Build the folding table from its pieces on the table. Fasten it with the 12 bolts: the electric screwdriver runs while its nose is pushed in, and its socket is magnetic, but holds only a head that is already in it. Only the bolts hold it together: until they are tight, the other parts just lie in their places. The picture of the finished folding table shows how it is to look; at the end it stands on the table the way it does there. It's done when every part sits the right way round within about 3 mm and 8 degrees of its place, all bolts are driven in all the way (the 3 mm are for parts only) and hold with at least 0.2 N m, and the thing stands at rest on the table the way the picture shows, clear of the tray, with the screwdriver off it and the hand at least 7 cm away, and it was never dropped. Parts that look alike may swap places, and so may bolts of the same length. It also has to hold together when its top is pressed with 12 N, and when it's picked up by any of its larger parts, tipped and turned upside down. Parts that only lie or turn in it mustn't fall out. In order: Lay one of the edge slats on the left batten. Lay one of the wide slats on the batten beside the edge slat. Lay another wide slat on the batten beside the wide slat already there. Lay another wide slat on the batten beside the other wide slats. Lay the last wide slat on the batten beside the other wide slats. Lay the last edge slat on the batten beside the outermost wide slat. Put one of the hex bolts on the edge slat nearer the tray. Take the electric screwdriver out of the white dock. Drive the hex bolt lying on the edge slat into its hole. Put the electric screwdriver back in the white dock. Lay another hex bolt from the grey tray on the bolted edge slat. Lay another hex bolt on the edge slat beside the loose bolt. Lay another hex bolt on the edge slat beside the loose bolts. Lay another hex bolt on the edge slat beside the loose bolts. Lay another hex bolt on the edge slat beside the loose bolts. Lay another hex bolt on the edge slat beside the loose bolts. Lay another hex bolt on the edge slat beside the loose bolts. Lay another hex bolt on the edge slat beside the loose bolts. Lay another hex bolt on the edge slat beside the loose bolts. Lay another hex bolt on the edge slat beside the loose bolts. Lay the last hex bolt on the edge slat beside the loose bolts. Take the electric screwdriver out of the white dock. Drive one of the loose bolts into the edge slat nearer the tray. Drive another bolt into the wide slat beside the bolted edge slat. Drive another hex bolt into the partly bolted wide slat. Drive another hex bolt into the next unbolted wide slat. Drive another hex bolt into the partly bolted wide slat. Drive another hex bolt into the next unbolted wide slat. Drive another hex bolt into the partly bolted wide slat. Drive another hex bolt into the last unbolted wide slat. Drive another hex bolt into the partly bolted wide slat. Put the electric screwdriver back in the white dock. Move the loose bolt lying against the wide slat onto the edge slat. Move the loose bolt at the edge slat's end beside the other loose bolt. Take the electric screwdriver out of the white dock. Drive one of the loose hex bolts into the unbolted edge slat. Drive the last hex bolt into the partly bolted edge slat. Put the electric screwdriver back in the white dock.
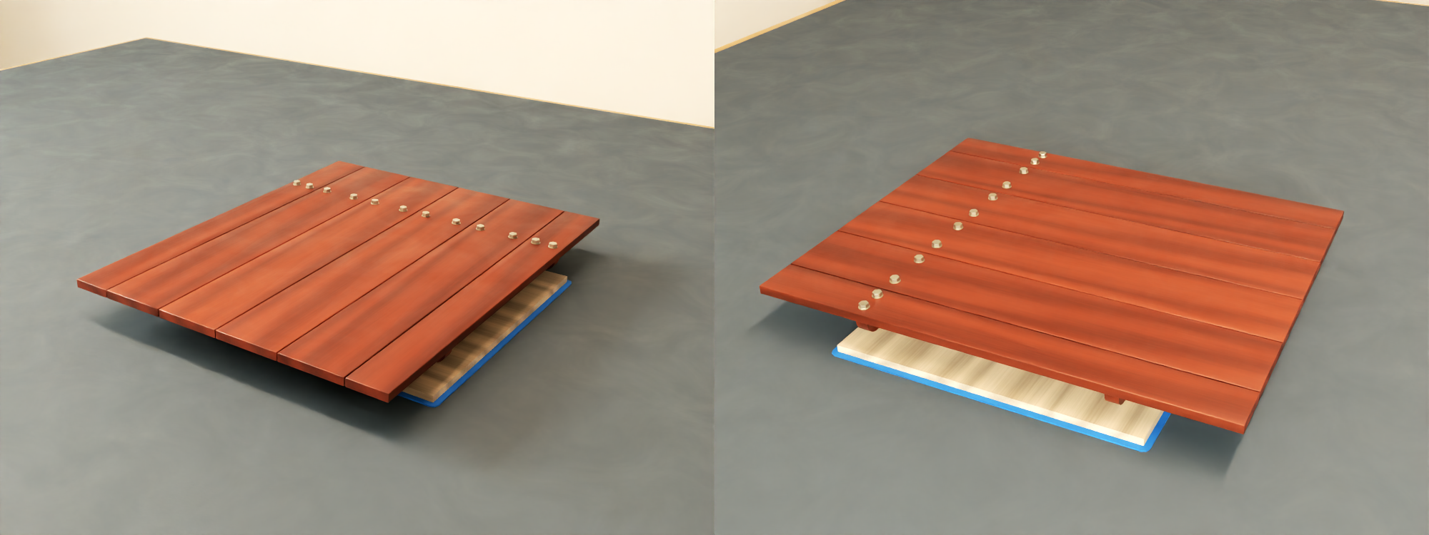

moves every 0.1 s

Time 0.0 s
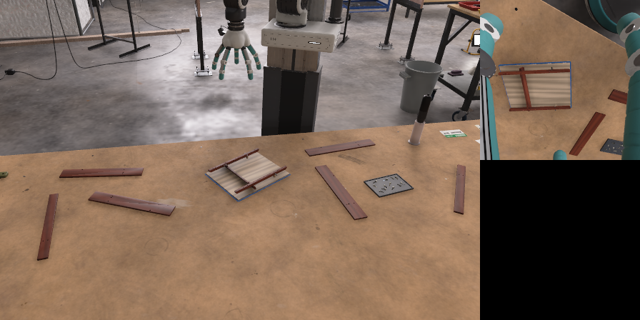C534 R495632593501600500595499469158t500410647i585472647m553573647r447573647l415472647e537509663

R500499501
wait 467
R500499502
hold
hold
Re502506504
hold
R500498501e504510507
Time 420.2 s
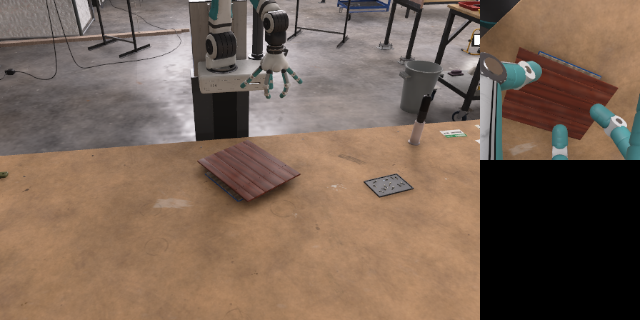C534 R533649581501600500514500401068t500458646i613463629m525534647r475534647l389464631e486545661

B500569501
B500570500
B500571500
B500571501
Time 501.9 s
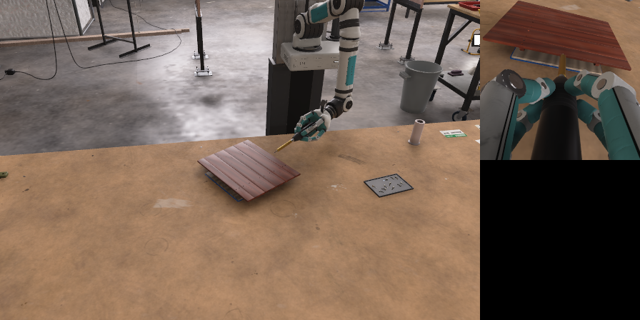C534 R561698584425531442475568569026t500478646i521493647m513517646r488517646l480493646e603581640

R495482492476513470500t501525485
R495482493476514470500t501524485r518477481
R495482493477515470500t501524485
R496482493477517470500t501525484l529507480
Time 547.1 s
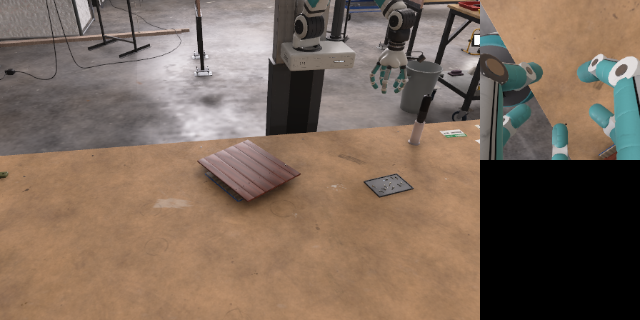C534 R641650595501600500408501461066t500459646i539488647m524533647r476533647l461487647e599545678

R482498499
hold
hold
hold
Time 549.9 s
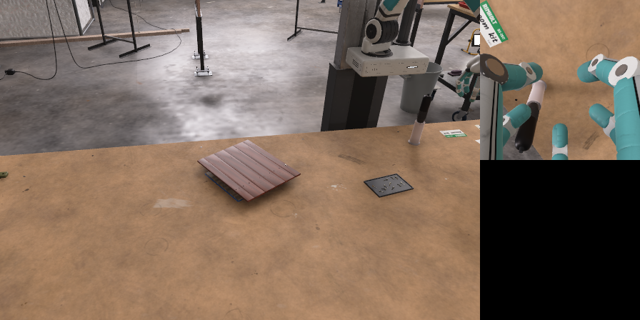C534 R717650576501600500408501461066t500459646i539488647m524533647r476533647l461487647e678544659

hold
hold
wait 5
Rt500494502i510497502m503505501r496505501l491497502
Rt500479505i530490504m512517504r487517504l467489503
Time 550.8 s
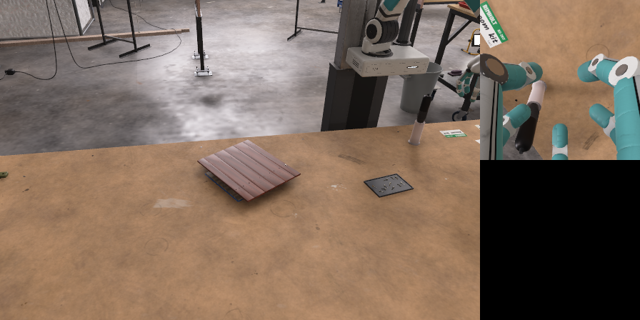C534 R717650576501600500408501461068t500458647i541487647m525534647r475534647l459487647e678544659

Rt500466503i557481493m519526502r481527502l449483497
Rt500463498i560480482m524532498r476533498l446483486
Rt500475496i541486480m518524496r482524496l463488484
Rt500484496i519494487l482494489
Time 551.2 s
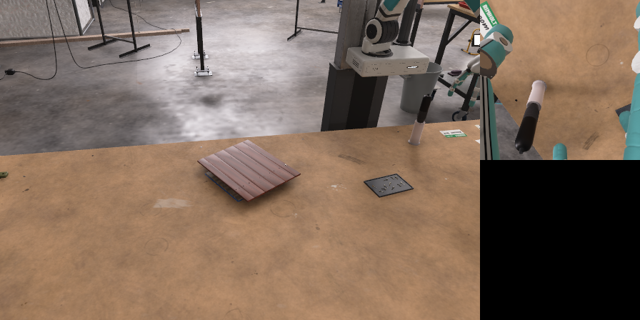C534 R717650576501600500408501461151t500417648i604466636m549568648r450568648l400468640e678544659

Rt500492498i509497493l488496491
Rt500496499r499502499l491497493
Rt500501500
Rt500501500
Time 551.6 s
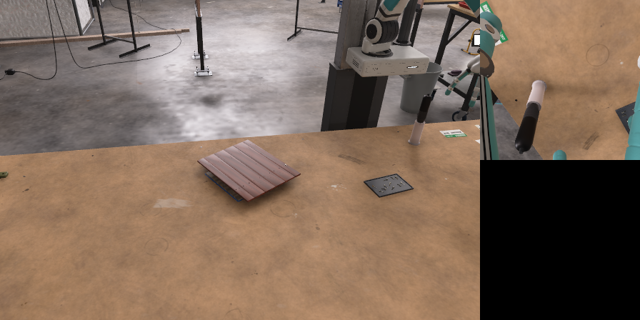C534 R717650576501600500408501461158t500410647i612463630m553572647r447573646l389464630e678544659

R498500500t500504500m499499500r501498500
R493503496t500506500i501500499m497496500r503496500
R485507491t500507500m496495500r504495500
R477513484500501500500t500508500m495494500r505494500
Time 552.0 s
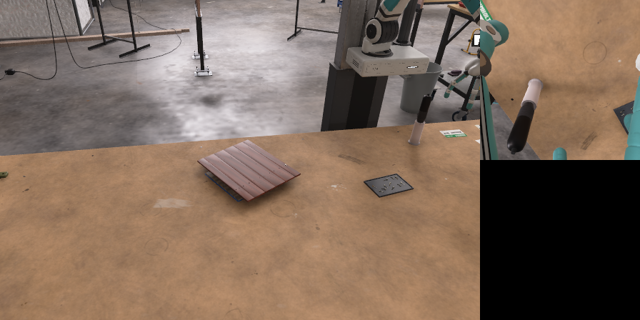C534 R713653573501600500408501461150t500417647i611464631m549567647r451568647l389464631e678545658

R470518479t500504500m495493500
R466521475t500505500m494492500r504495500
R463523475499501500500t500507500m494492500r504494500
R463523475t500508500m494492500r506492500
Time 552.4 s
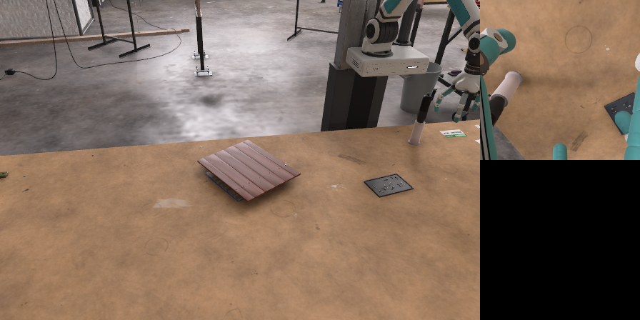C534 R699662562501600500407501463131t500426647i611464631m542558647r456561647l389464631e675549649

R464523475499501500500t500507500m494491500r506491500
R464523474500501500500t500507500m494491500r506491500
R464523473500501500500t500507500m498497500r506491500
R464522473499501500500t500507500m498497500r503496500
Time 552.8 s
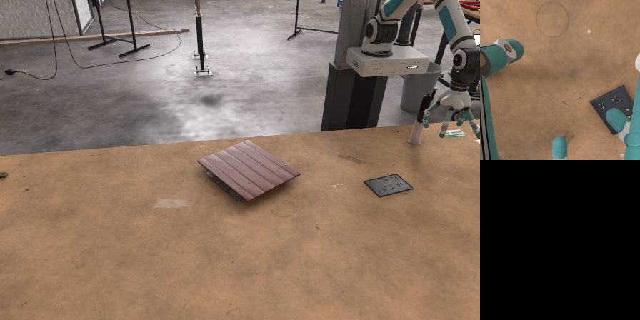C534 R684672550501600501407501464110t500435647i611464631m536550647r464550647l389464631e671557638

R464522474t500507500m498497500r503496500
R463522475499501501500t500499500r502497500
R463522475t500512499i499500500m491488498r510487498l501500501
R465521475499501500500t500527495i497501503m483477494r517477494l503501503
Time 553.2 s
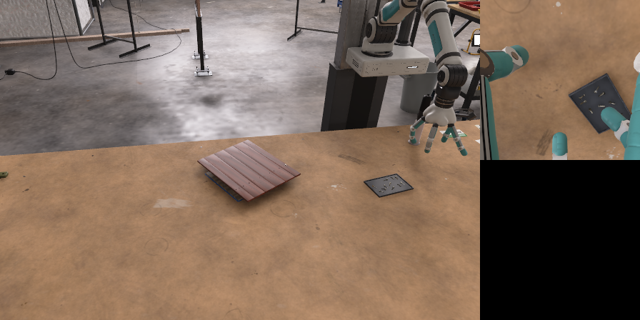C534 R669682539501600500406501465089t500445646i609464633m530541646r470541646l389464631e665566628

R466521475499502500500t500535491i495502505m482476493r518476493l506502505
R464521475t500491501i504499496m507510502r492510502l497499497
R463521474i504499497
R465520476499501500500i508497493m513518503
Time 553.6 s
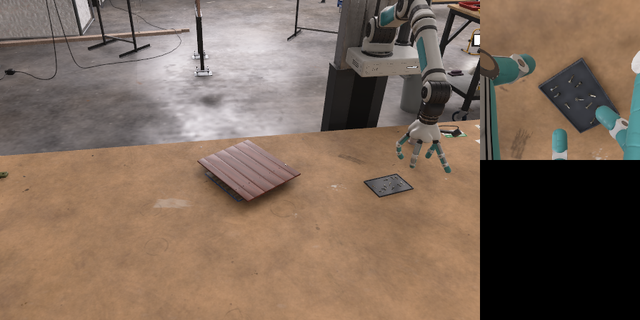C534 R654692527501600500406501467090t500446646i609465633m531543647r469542647l388464630e659579618

R470518478i504499497
R477514484i503499497
R484509490
R493504496r500501500
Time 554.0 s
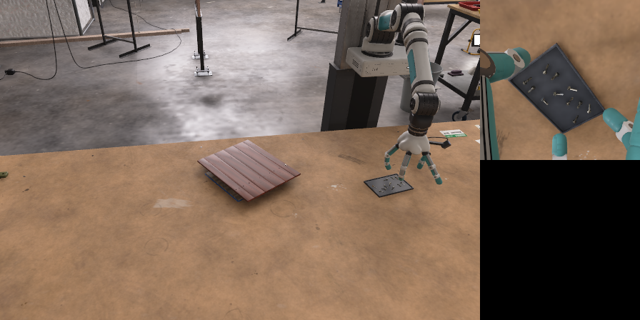C534 R645697521501600500406501467099t500442647i613464629m534547646r466546647l387463629e654590613

hold
R500499501
hold
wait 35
R497499501500504500500t500504500m498497500r502497500
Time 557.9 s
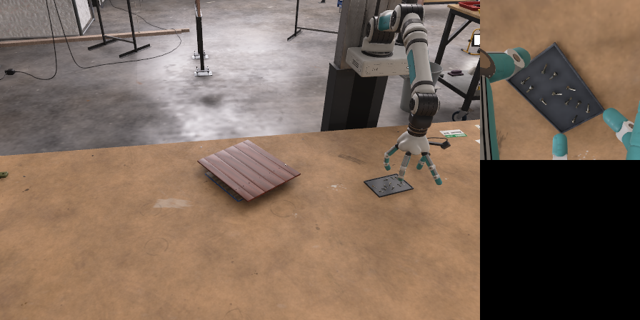C534 R645697521501600499406500467099t500442647i613463629m534547646r466547647l387463629e654591613

R494500500500509500500t500505500m497496500r503496500
R490501499500515499500t500508500m495493500r505493500
R486502499499522498500t500505500m494492500r506492500
R483502499499527498500t500506500m493491498r506491497
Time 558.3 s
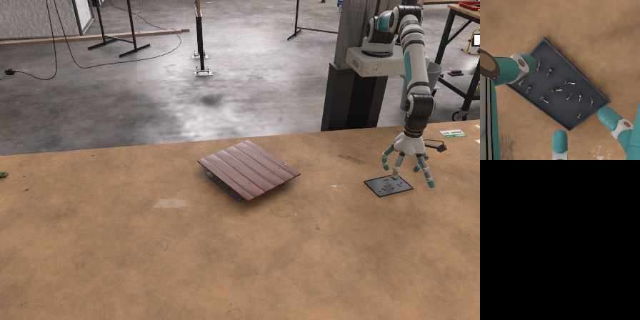C534 R641698520502600499401502488084t500450647i613463629m529540647r471540647l387463629e651592613

R481501498499530498500t500508498m493491493r507491493
R479502498500531498500t500510494m494491490r507491490
R479503499500531498500t500511491m497495494r503495494
R485502499500523499500t500510489m497496494r503496494
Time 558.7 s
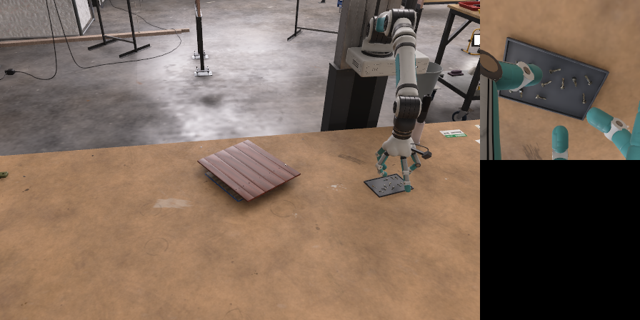C534 R633700519504600498406505533058t500461641i613463629m521529638r479529638l387463629e647595612

R493500500t500510492m496495495r504495495
R499499501500502500500t500509496m494492496r506492496
Rm498496498r502497498
Rt500504499m498497499r502497499
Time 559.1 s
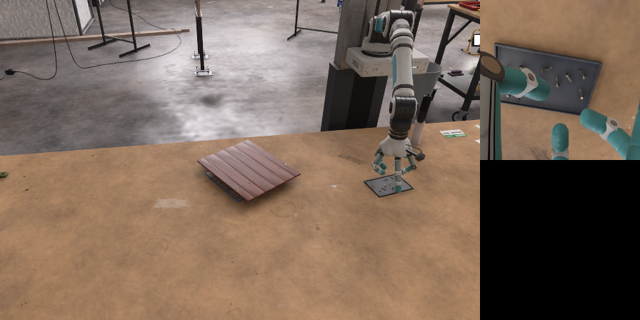C534 R631700519504600498409505542039t500473633i613463629m517523633r484523633l387463629e646596612

Rt500498501i499500500
Rt500498501i497501503m496494497r504494497l503501503
Rt500508494i494502505m489486492r510486492l506502505
Rt500514489i494502505m489485491r511485491l506502505
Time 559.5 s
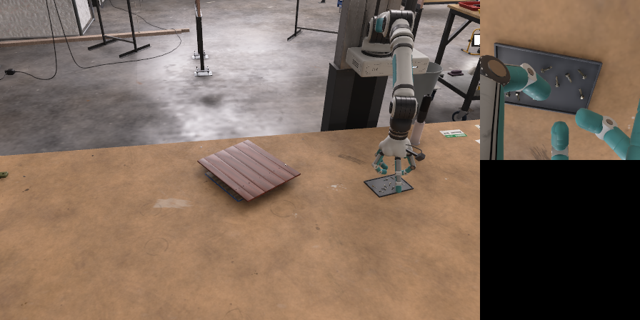C534 R631700519504600498409505542028t500474632i611464631m512516630r488517630l390464631e646596612

Rt500517487i494502505m489486490r511485490l506502505
Rt500512492i494502505m493490493r508490493l506502505
Rt500506499i494502505m494495497r506494496l506502505
Rt500491512i508497493m505511510r495511509l492498493
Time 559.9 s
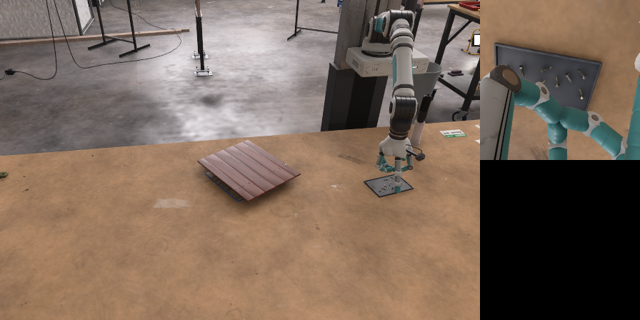C534 R631700519504600498409505542000t500490622i603467638m506503624r494504624l397466638e646596612

Rt500490511m503510509r496509509
R497508500500504500500t500495508m503508507
R493521500500510499500t500500501i503499498m500501501r500501501l497499498
R493526500500510499500t500504497i497501503m498498498r502498498l503501503
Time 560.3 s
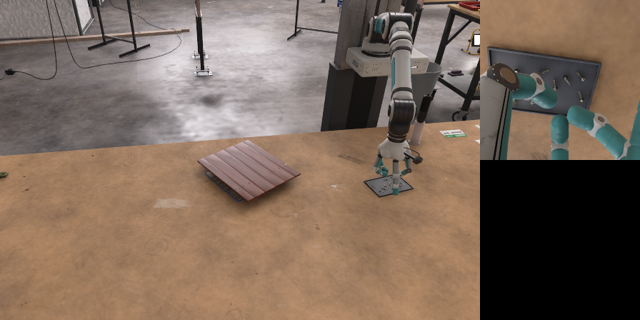C534 R630704518505600498412505548016t500483633i613463629m509512632r491513632l387464629e645599611

R496521501t500501500i500500499m500501500r500501500l500499500
R500512501i501500499m501501501r499501501l499499499
Ri503499497
Ri503499497
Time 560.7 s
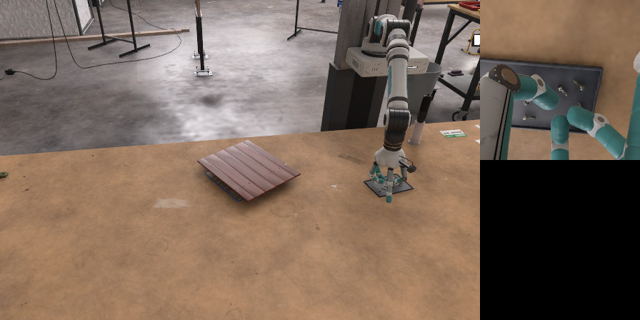C534 R629710518505600497414506551015t500484633i610464631m509512632r491513632l388463629e644604610

R500499501i503499497
Ri503499497
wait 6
R500501500500502500500
R501507498500505501500
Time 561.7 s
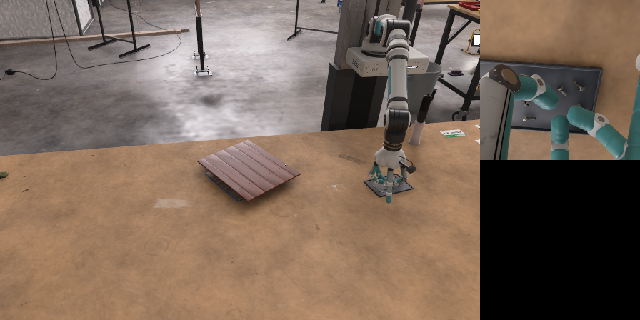C534 R629711518505600497415506553016t500484633i611464631m509513632r490513632l387463629e644604610

R502512497501506502500
R502513498501505502500
R500511499500504501500
R500509500
